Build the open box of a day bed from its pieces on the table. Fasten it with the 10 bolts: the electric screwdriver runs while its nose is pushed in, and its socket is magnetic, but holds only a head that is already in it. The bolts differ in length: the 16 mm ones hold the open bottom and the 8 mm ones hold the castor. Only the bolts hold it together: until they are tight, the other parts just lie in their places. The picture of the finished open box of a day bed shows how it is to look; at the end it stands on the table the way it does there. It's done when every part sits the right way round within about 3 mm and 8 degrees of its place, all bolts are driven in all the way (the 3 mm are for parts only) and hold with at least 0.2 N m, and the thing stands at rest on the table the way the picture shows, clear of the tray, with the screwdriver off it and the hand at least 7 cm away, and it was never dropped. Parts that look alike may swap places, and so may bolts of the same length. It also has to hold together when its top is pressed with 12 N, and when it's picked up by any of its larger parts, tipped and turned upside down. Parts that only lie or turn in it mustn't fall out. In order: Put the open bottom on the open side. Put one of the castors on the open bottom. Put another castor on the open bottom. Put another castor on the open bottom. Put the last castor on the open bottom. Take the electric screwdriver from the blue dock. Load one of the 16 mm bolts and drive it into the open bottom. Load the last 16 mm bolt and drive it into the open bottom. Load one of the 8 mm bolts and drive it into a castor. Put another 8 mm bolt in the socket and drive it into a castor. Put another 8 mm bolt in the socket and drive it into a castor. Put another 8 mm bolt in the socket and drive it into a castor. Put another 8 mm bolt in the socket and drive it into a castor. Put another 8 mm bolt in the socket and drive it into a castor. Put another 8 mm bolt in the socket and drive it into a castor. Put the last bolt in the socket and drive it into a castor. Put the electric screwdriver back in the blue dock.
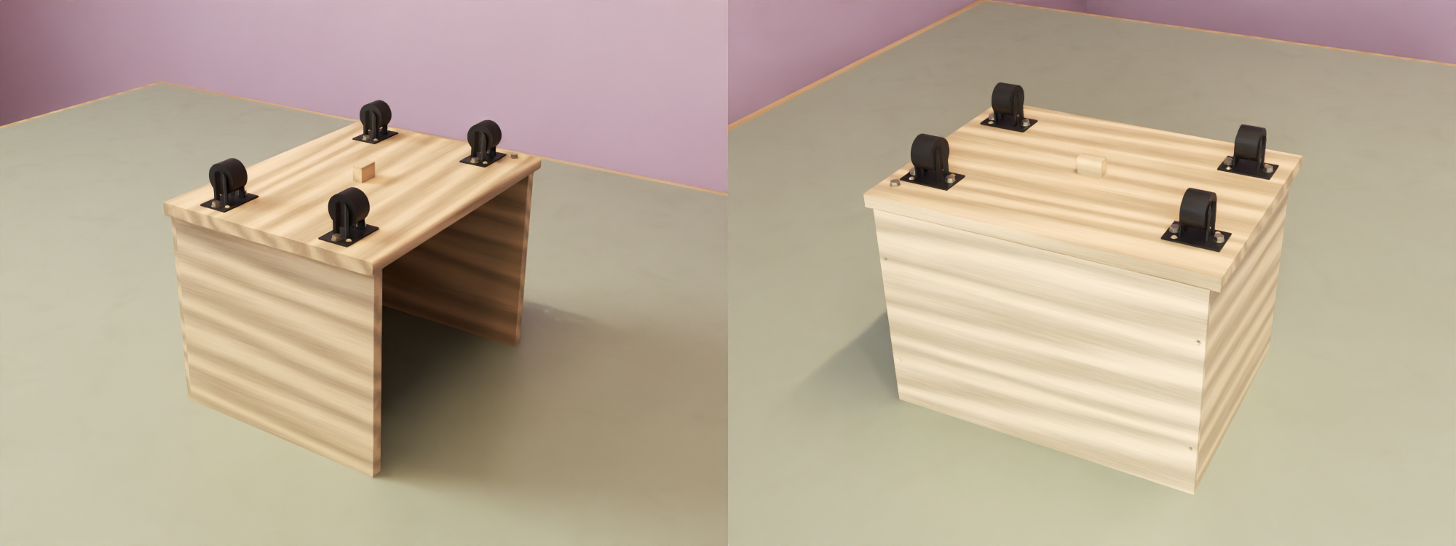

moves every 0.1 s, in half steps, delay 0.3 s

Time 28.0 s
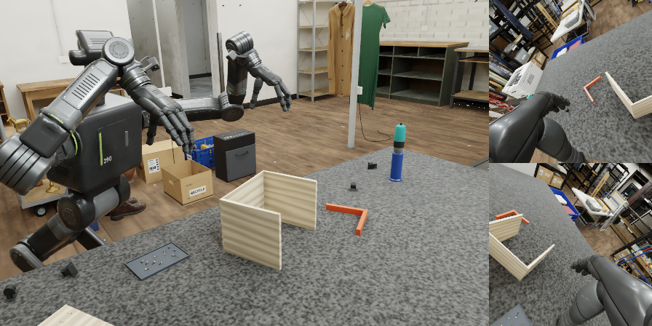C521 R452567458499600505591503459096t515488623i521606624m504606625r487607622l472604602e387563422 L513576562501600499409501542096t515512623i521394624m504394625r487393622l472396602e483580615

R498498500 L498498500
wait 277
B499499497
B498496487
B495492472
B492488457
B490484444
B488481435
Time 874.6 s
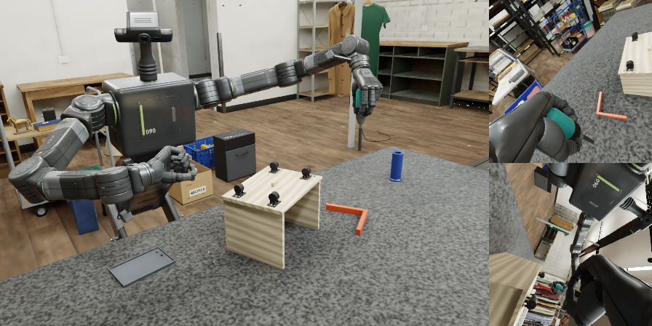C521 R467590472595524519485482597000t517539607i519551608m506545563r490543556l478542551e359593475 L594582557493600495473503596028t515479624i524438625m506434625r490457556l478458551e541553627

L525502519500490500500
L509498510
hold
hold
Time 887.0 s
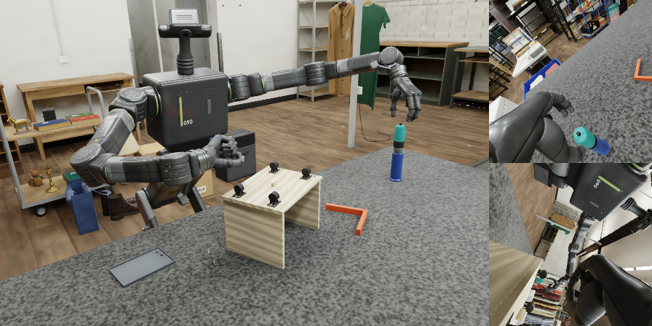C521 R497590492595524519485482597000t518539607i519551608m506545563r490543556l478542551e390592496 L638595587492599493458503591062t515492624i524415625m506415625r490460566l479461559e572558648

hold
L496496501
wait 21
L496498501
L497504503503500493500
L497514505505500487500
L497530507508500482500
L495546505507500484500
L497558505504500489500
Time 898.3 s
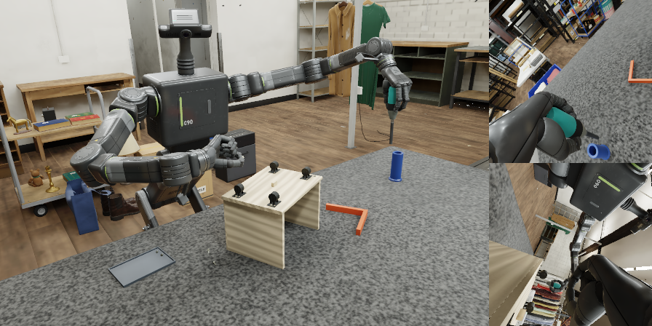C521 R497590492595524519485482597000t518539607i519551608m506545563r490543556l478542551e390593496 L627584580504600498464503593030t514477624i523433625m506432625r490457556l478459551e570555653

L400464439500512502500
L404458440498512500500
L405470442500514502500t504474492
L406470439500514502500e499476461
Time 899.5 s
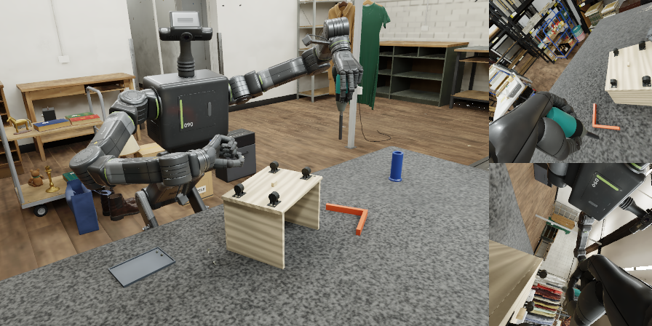C521 R497589492595524519485482597000t518539607i519551608m506545563r490543556l478542551e389594495 L573566545502600498488502599030t515477624i523433625m506433625r490457556l478459551e569543636

L404464440498512500500
L407464443500512500500e468466431
L407464443500512502500
L410466445500512502500
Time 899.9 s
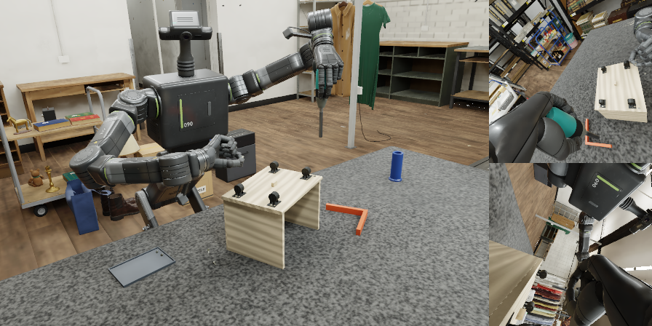C521 R497590492595524519485482597000t518539607i519551608m506545563r490543556l478542551e390594495 L556560533501600498496502600030t515477624i523433625m506433625r490457556l478459551e566536624

L410468447500512500500e458472432
L417472451500510500500
L436476463498508500500
L458484477498506500500
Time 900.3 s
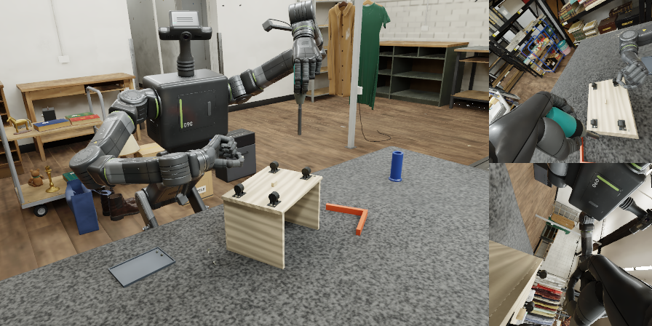C521 R496590492595524519485482597000t518539607i519551608m506545563r490543556l478542551e389594495 L539554521500600499504501600030t515477624i523433625m506433625r490457556l478459551e559530610

hold
hold
hold
L501496504
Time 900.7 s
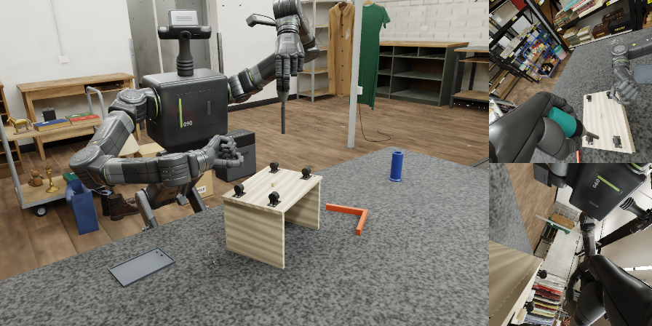C521 R496590492595523519485482597000t518539607i519551608m506545563r490543556l478542551e390593495 L528551514500600499509501600029t515477624i523433625m506433625r490457556l478459551e553527601

hold
B500499500
B501492500
B502479500
B503465500
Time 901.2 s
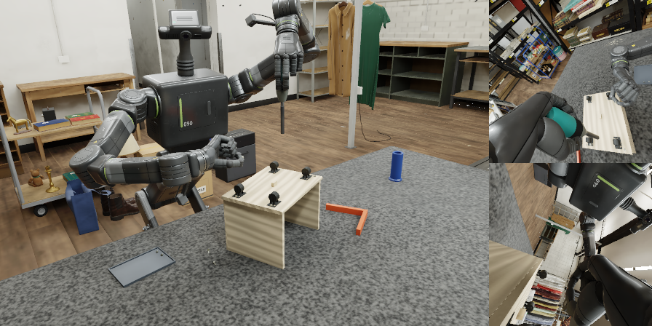C521 R496590492595523519485482597000t518539607i519551608m506545563r490543556l478542551e390593495 L528551514500600498509502600029t515477624i523433625m506433625r490457556l478459551e552527600

B503453500
B504446499
B504444499
B504448499
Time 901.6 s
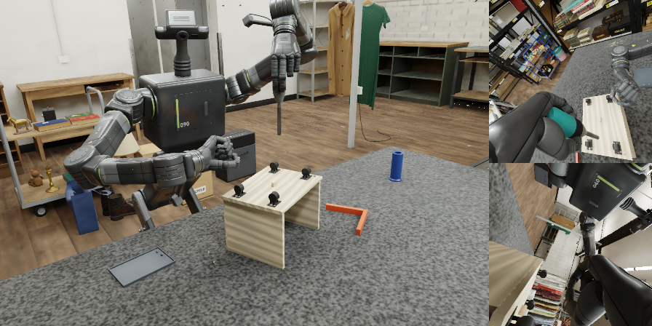C521 R492589488595524519485483597000t518539607i519551608m506545563r490543556l478542551e384593491 L524551510499600498509502600029t515477624i523433625m506433625r490457556l478459551e546527595

B503458500
B502471500
B501486500
hold
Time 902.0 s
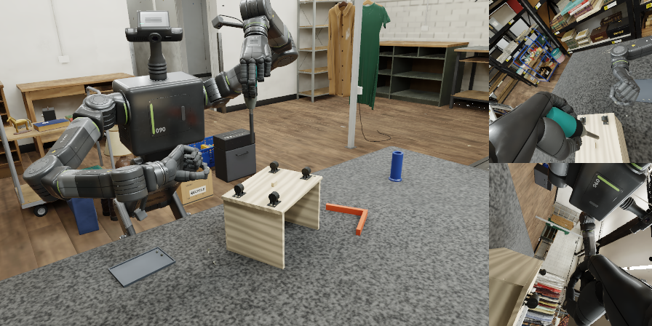C521 R472590472595523519485482597000t518539607i519551608m506545563r490543556l478542551e366593477 L503551494500600499509501600029t515477624i523433625m506433625r490457556l478459551e529527581

hold
hold
hold
hold
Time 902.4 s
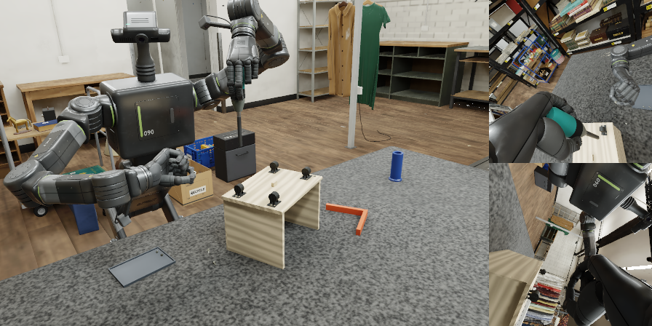C521 R467590468595523519485482597000t518539607i519551608m506545563r490543556l478542551e360593472 L498551490500600498509502600029t515477624i523433625m506433625r490457556l478459551e523527577

hold
hold
hold
hold
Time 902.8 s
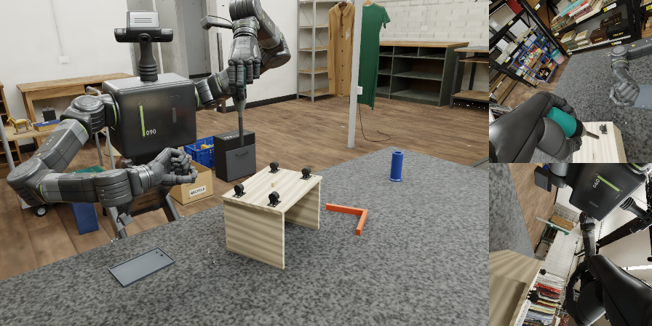C521 R467590468595523519485482597000t518539607i519551608m506545563r490543556l478542551e360593472 L498551490500600499510502600029t515477624i523433625m506433625r490457556l478459551e523527576

hold
hold
hold
hold
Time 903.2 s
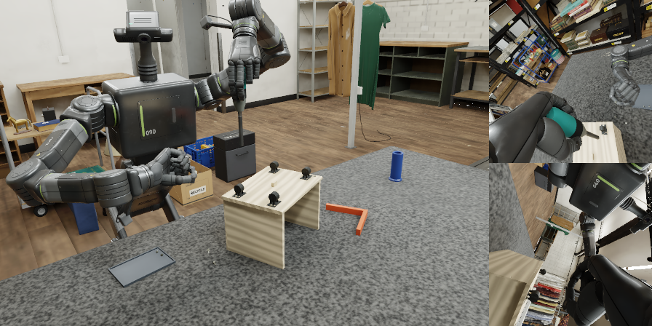C521 R467590468595523519485482597000t518539607i519551608m506545563r490543556l478542551e360593472 L498551490500600498509502600029t515477624i523433625m506433625r490457556l478459551e523527576

hold
Lt503473492
hold
hold
Li498513496
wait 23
Ri503486490
hold
R499500504498498500500 L497496503500502500500
R497510507494490499500 L485496497500514500500
R497520513487480499500 L469498491500528500500
R496534517481466496500 L448502479500546500500
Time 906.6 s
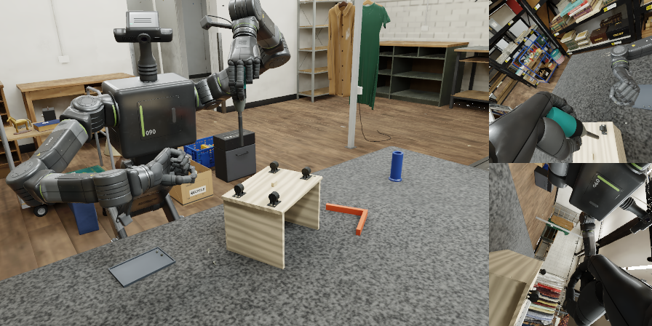C521 R467590468595523519485482597000t518539607i519551608m506545563r490543556l478542551e360593472 L498551490500600498509502600029t515477624i523432625m506433625r490457556l478459551e523527576

R496540519476462495500 L430502473500560500500
R497524515481468496500 L421504469498570500500
R498504511487480499500 L417502470498572500500e449520428
L418504471498572500500
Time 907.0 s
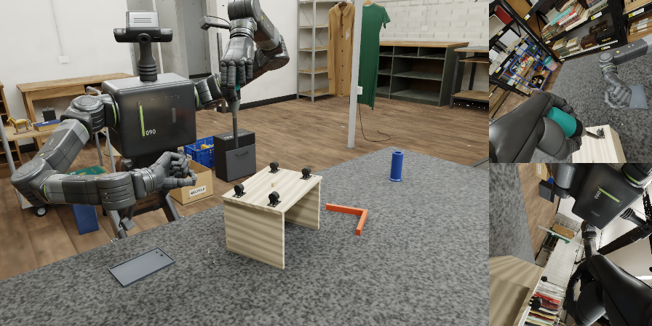C521 R466593471593524528474489596000t518539607i519551608m506545563r490543556l478542551e364593472 L494551487500600499526501597029t515477624i523432625m506433625r490457556l478459551e522528572

L420504473500570500500
L433514474500560500500
L446522479500548500500
L471534490498528500500
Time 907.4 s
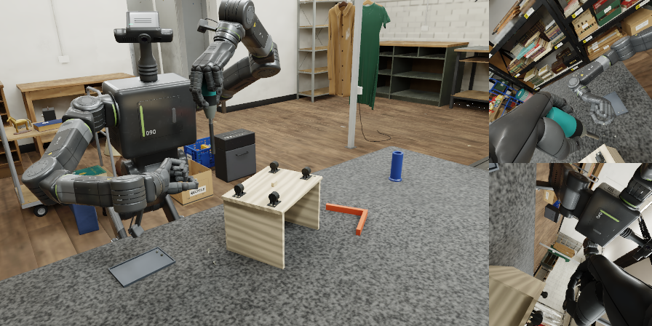C521 R466597473588526540459499591000t518539607i519551608m506545563r490543556l478542551e371592471 L480553478499600498567502575029t515477624i523432625m506433625r490457556l478459551e512533558

L492540502
L503534505
R501496504 L503522505500500500500e511510502
Re502498500 L498508502
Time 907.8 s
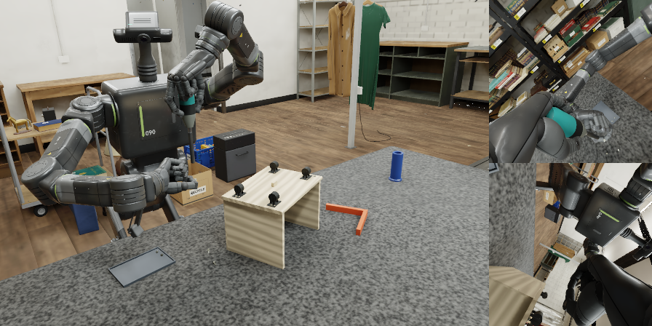C521 R466597473588526540459499591000t518539607i519551608m506545563r490543556l478542551e371592471 L470557471498600499587502549029t515477624i523432625m506433625r490457556l478459551e501537548

Le498496500
Re501514496
Le497490503
hold
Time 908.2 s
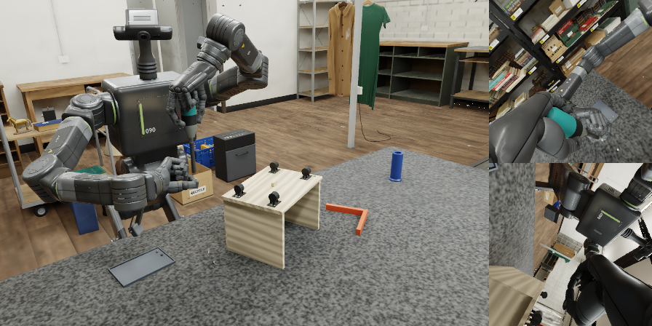C521 R466595473588526540459499591000t518539607i519551608m506545563r490543556l478542551e371590471 L470562471498600498588502548029t515477624i523432625m506433625r490457556l478459551e504539548

Lt502473491
Rt502515490
hold
hold
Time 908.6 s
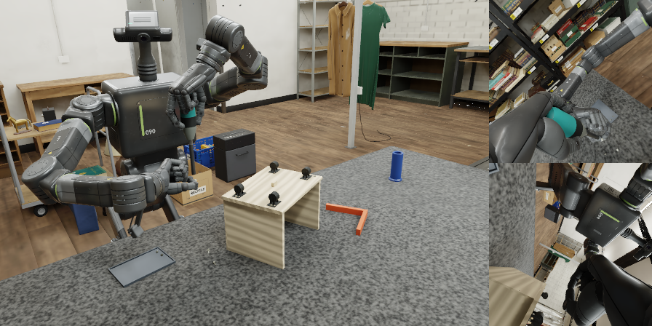C521 R466596473588526540459499591000t518539607i519551608m506545563r490543556l478542551e371591471 L470563471498600499588502548029t515477624i523432625m506433625r490457556l478459551e504540548

hold
hold
Lt503474492
hold
hold
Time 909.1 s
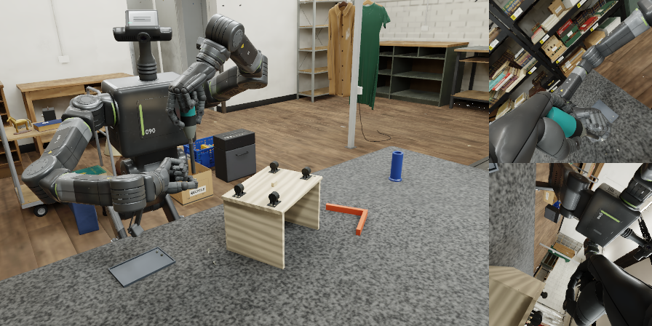C521 R466596473588526540459499591000t518539607i519551608m506545563r490543556l478542551e371591471 L470563471498600499588502548029t514477624i523432625m506433625r490457556l478459551e504540548

hold
hold
hold
Lt504473491
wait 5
L501498504
